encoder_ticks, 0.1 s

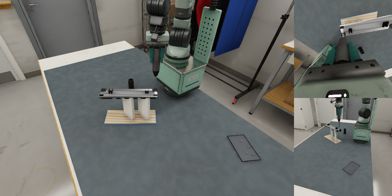R joints -35 0 -7 123 0 57 151, 289 126 1137, 0 0 -100, 84 -54 0, 37. Camera 703 676 1482, -42 -64 -65, -84 55 0
1647,2047,1970,3450,2049,2696,3769,37

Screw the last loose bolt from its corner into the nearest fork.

1645,2045,1972,3454,2050,2693,3774,1
